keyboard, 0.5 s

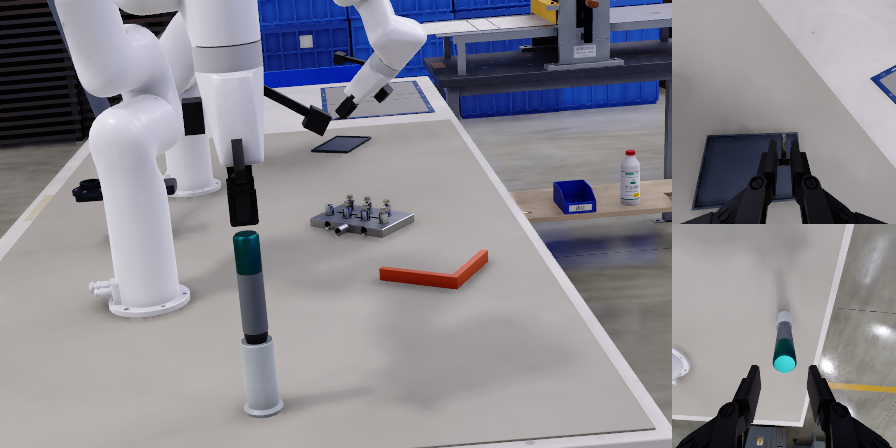R -131 323 1148, 0 100 0, 12 0 -99, 50. L -9 502 2540, -61 69 39, 46 -9 88, 14. Camera 588, -2 30 95, 100 7 0

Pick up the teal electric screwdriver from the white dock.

L> a9 r22 s111 k16 e6 l5 x14
